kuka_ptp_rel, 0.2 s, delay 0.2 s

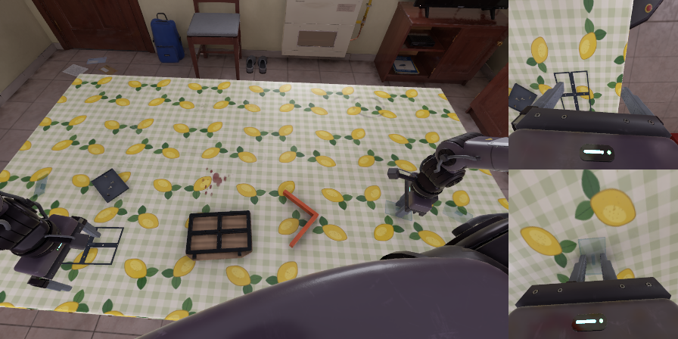R joints -7 92 -40 88 -43 4 38, 279 -570 15, 0 0 -100, 77 -64 0, 26. L joints 106 62 -129 114 -64 -3 -162, 402 298 131, 0 0 -100, -87 50 0, 110. Torso joints 769. Base. Head -20 55. Camera 121 -25 709, 54 -20 -82, -34 -94 0

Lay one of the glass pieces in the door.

R: GRIP(20.2)
